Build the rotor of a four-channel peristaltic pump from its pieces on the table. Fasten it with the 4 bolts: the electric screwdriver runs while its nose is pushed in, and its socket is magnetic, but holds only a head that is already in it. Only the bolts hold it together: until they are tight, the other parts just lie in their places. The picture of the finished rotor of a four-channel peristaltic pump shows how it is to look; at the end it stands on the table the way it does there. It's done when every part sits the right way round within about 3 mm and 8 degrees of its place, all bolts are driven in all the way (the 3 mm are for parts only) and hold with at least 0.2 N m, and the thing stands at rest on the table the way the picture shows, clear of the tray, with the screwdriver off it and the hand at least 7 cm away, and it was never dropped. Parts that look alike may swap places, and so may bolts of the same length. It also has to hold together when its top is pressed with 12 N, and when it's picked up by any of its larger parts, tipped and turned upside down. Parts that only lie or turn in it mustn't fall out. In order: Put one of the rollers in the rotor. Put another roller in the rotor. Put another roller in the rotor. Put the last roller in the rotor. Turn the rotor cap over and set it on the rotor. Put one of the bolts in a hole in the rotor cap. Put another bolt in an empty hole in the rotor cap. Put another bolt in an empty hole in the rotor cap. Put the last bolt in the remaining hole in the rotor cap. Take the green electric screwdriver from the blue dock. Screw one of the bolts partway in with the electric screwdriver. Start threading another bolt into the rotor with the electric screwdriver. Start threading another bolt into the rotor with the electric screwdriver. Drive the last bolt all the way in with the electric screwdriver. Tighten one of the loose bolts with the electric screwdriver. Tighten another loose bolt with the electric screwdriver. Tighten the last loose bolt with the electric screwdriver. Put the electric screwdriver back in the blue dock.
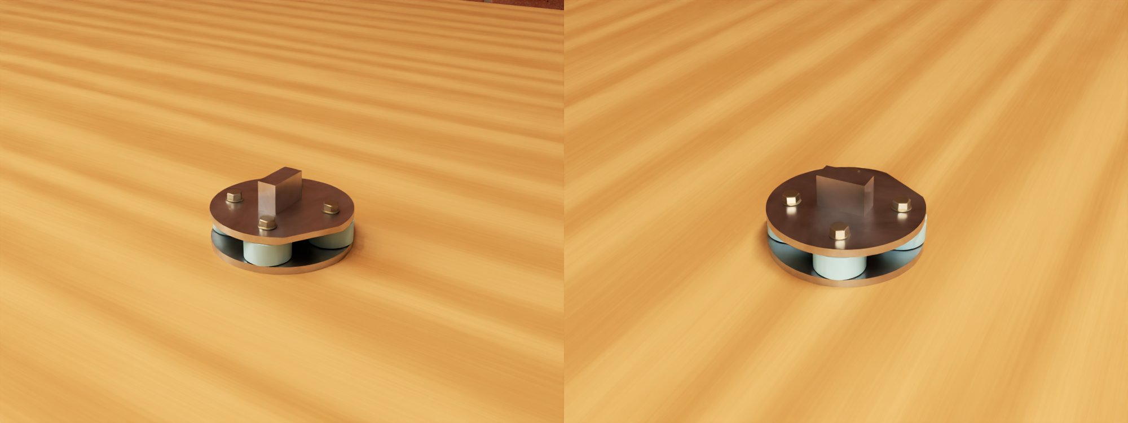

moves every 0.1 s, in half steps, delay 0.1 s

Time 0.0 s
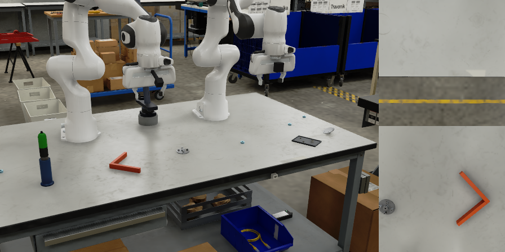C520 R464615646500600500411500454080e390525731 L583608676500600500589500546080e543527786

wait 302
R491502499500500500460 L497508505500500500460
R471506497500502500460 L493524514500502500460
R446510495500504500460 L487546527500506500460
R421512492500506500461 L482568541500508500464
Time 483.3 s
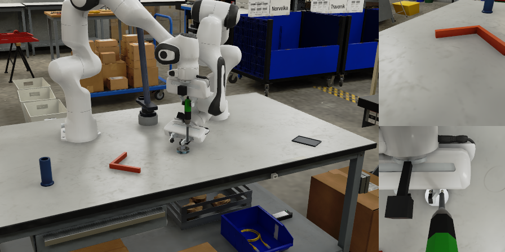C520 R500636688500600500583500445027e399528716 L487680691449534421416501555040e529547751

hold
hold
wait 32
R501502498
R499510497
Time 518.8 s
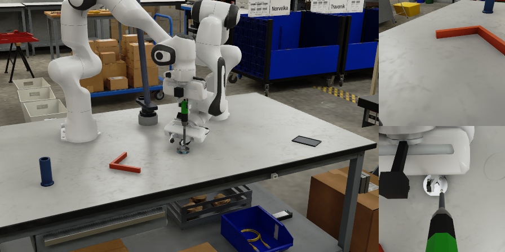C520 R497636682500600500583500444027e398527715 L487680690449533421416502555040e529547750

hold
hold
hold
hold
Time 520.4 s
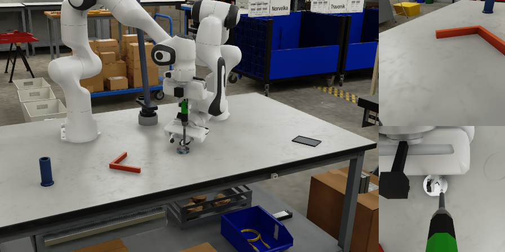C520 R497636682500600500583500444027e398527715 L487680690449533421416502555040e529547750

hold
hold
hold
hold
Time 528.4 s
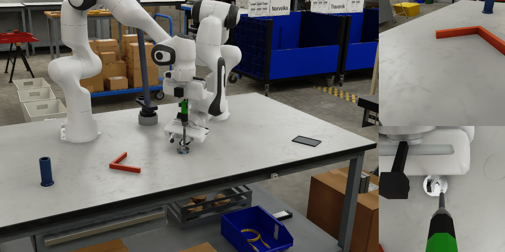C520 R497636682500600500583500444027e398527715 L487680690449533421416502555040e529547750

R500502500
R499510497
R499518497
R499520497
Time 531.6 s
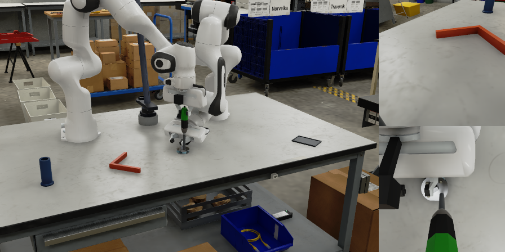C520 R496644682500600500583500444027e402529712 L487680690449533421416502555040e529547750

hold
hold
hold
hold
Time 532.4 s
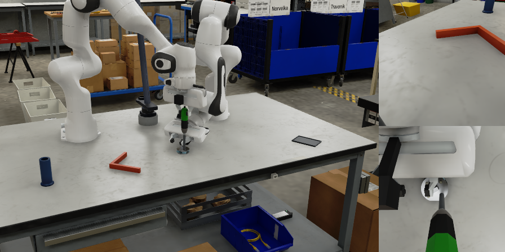C520 R497644682500600500583500444027e402529712 L487680690449533421416502555040e529547750

hold
hold
hold
hold
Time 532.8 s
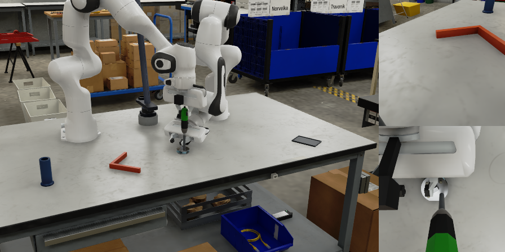C520 R497644682500600500583500444027e402529712 L487680690449533421416502555040e529547750

hold
hold
hold
hold
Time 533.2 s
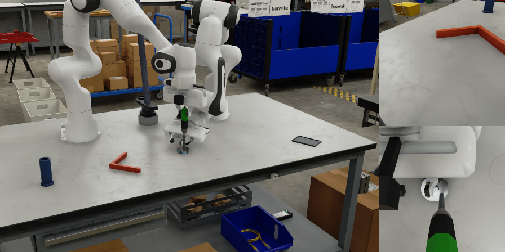C520 R497644682500600500583500444027e402529712 L487680690449533421416502555040e529547750

hold
hold
hold
hold
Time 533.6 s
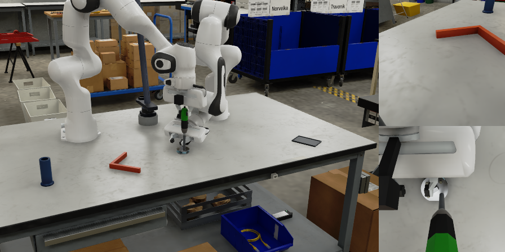C520 R497644682500600500583500444027e402529712 L487680690449533421416502555040e529547750

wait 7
R499508502
hold
hold
R500508500
hold
hold
hold
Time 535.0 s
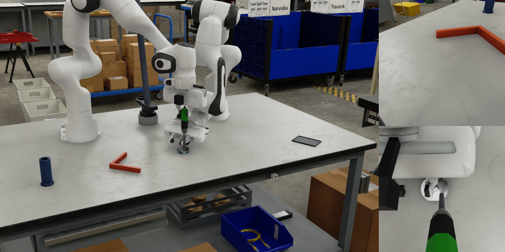C520 R497644682500600500583500444027e402529712 L487680690449533421416502555040e529547750

hold
hold
hold
hold
hold
hold
hold
hold
hold
hold
hold
hold
hold
hold
hold
hold
hold
hold
hold
hold
hold
hold
hold
hold
hold
hold
hold
hold
hold
hold
hold
hold
hold
hold
hold
hold
hold
R499508502
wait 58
R499506502
R499500502
R499498502
R500498500
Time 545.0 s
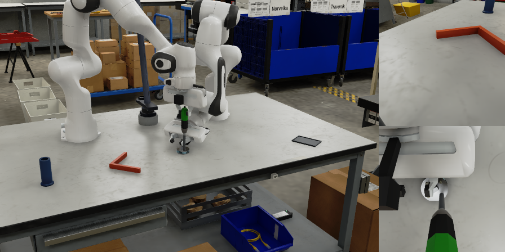C520 R497644682500600499583500444027e402529712 L487680690449533421416502555040e529547750

hold
R500500500
hold
R500502500
R500504500
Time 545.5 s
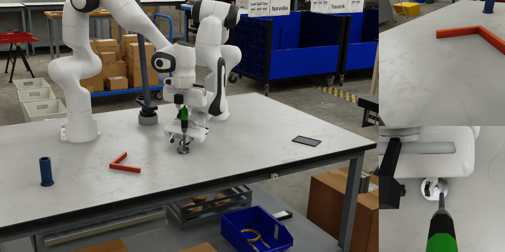C520 R496644682500600500583500444027e401529712 L487680690449533421416502555040e529547750

R500506500
R499508502
R499508502
R500508500
R500510500
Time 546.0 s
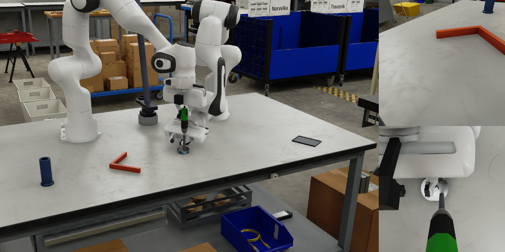C520 R496644682500600499583500444027e402529712 L487680690449533421416502555040e529547750

hold
hold
hold
hold
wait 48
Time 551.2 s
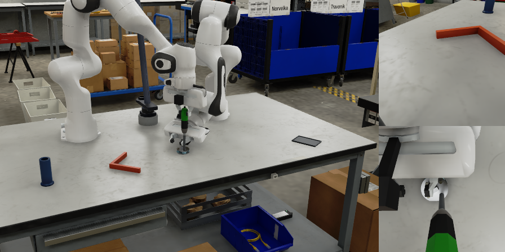C520 R497644682500600500583500444027e402529712 L487680690449533421416502555040e529547750

hold
hold
hold
hold
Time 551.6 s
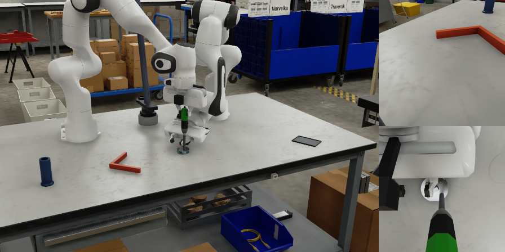C520 R497644682500600500583500444027e402529712 L487680690449533421416502555040e529547750

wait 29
R499498502
R499478502
R493466500500504500500
R483462496500508500500
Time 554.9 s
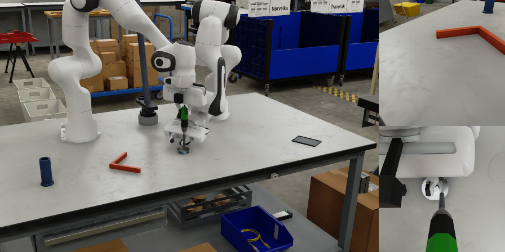C520 R496642682500600500583500444027e401529713 L487680690449533421416502555040e529547750

R470470494500516500500
R461480493502526501500
R460486492502534501500
R462490491500534500500
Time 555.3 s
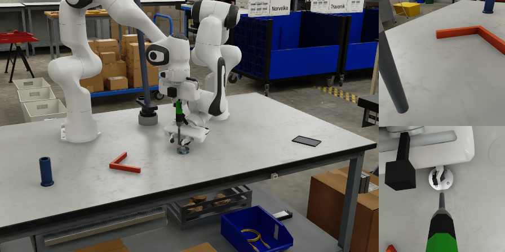C520 R490636681500600500573500432027e395526718 L487680690449533421416502555040e529547750

R468492493500528500500
R472494495500520500500
R481498497502512501500
R492496497
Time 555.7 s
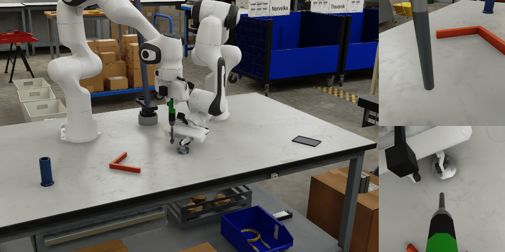C520 R483635679501600500559500419027e390525721 L487680690449533421416502555040e529547750

R497500501499500502500
hold
hold
hold
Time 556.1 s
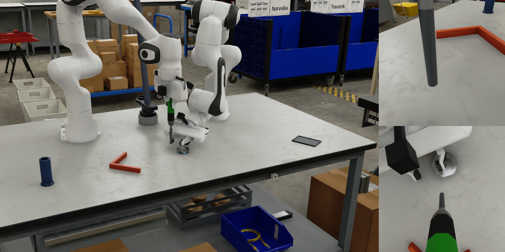C520 R482635679500600500558500419027e389525722 L487680690449533421416502555040e529547750

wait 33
L501506503
L501490503
L503478499504504501500
L511474488503508499500
L519482479504514498500
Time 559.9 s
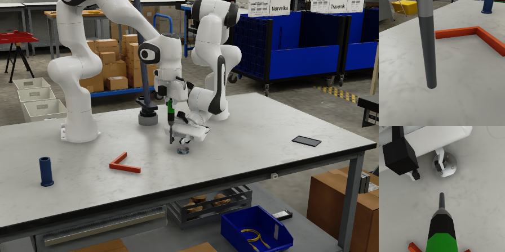C520 R482635679500600500558500419027e389525722 L487678691448535422417500556040e530545752

L524490475507524497500
L525494474505530496500
L528498473502532497500
L526500476502532497500
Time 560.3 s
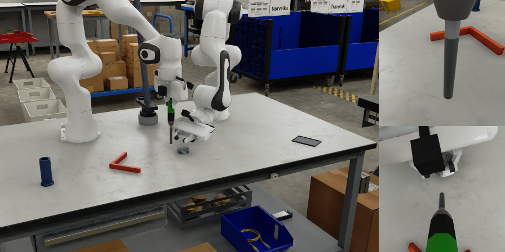C520 R482635679500600500558500419027e389525722 L492675686437538432427500568040e533544754

L525500478501526498500
L521502480500516500500
L516506487500508500500
L510506492
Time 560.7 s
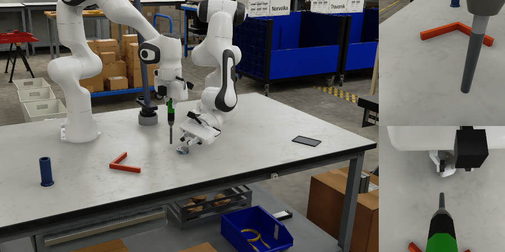C520 R482635679500600500558500419027e389525722 L497675681426539446441500581040e537546752

hold
hold
hold
hold
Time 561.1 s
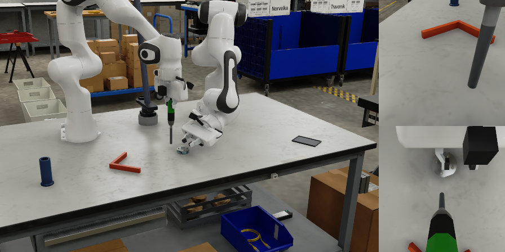C520 R482635679500600500558500419027e389525722 L499676680425539447442500581040e537547751

hold
hold
hold
L501500498
hold
L500500500
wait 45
R503498502 L500502500
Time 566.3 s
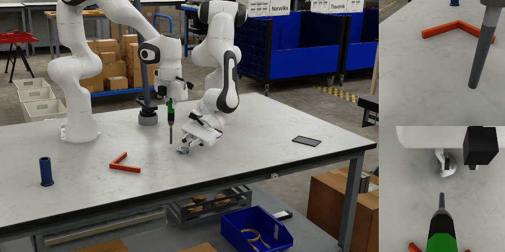C520 R482635679500600500558500419027e389525722 L498676680425539447442500581040e537547751

R515500510 L499508497502502501500
R525502517500502500500 L499514497
R530502520 L501514498
R530500520 L500510500
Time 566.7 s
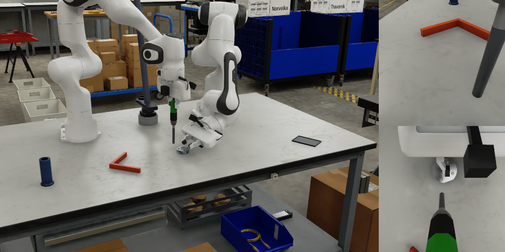C520 R486635682500600500557500418027e390525721 L498678680424539448443499582040e538548749

R522504517 L500508500
R512504511 L499506502
R505502503 L500504500
L500504500
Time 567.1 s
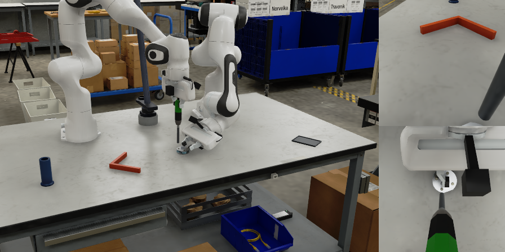C520 R490636685500600499557500418027e393526720 L498680680424539447443499582040e538549748

L500506500
L499508502
L499510502
L499512502
hold
L501512503499500497500
hold
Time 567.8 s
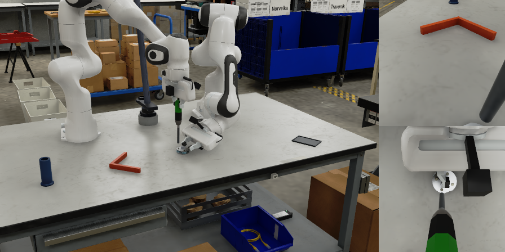C520 R490636685500600500557500418027e393526720 L498680680424538448443498582040e538550748

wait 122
R500502500
R502512501 L499512504
R503520502
R502520501 L499514504
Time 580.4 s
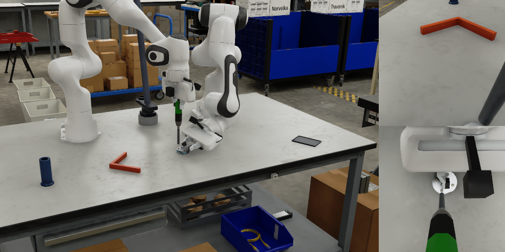C520 R490638685500600500557500418027e394526719 L498680679424538448443499582040e538550748

R503514499
R500510500
R500508500
R500504500
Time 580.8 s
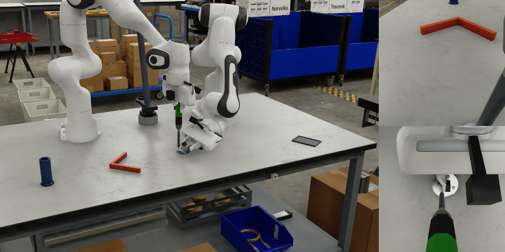C520 R490641685500600500557500418027e396527717 L498680679424538448443498582040e538550748

R500504500
R500504500
R500506500
R500506500
